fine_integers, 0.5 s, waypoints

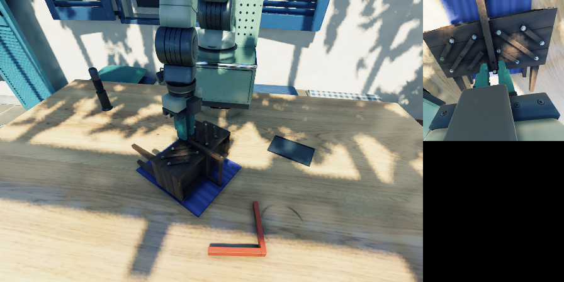R 396 -65 153, 0 0 -100, 88 -47 0, 20. Camera 816 60 502, -74 -9 -66, -14 99 1
39628,-6528,15346,26901,16156,13,1991

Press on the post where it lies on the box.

43765,90,15346,26918,16183,-34,1991
